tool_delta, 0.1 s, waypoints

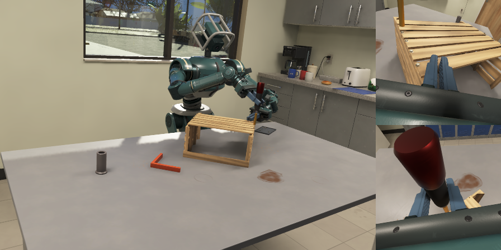R 363 303 1535, 65 50 -57, -65 -2 -76, 29. L 358 422 1673, -68 20 -70, -72 1 70, 5. Base. Camera 589, 2 28 96, 100 -8 0

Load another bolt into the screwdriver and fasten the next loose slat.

R503500499500500500471 L495500501500499500502 B500500500
